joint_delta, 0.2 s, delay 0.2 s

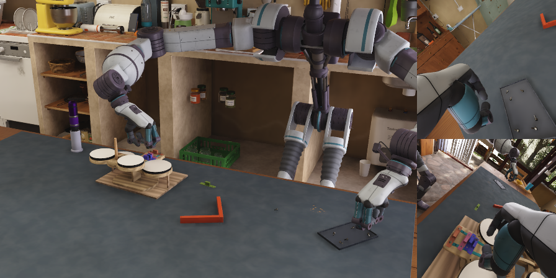R joints 103 70 -84 87 122 -71 -79, 677 -441 880, 0 0 -100, 6 100 0, 12, tips 24 35 133, 26 81 136, 9 55 93. L joints 72 59 -46 96 66 -56 3, 781 362 830, 0 0 -100, -91 42 0, 0, tips 24 -44 134, 27 -72 136, 9 -54 93. Torso joints 419. Base. Camera 2017 472 1547, -84 -41 -37, -44 90 0

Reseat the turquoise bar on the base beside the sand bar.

R474543496563483570558500t500501500i500500500m500500499 Lt500500500m500500500 B500500500
